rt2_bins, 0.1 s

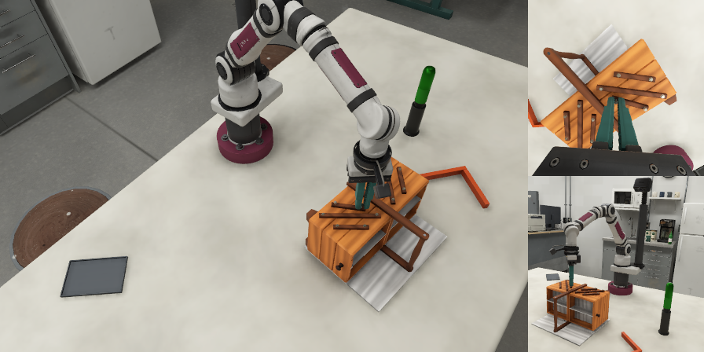R 447 -97 176, 1 2 -100, -78 -63 -2, 6. Camera 645 -603 921, -44 45 -78, 77 64 -6

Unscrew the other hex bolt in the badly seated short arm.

0 128 128 128 128 128 128 239
